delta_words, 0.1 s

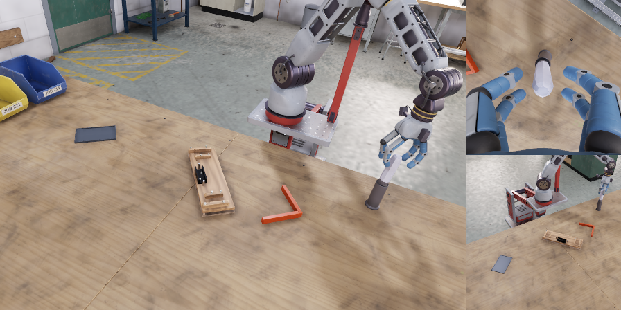R 548 568 805, -7 100 1, 99 7 9, 58, tips 19 -37 147, 18 37 147, -18 37 147, -18 -36 147. Base. Camera 764, 5 59 80, 100 -9 0

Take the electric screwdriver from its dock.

R left 1 down 35 near 2 tipaway 0 open 1t500499500i500500500m500500500r500500500 B500500500
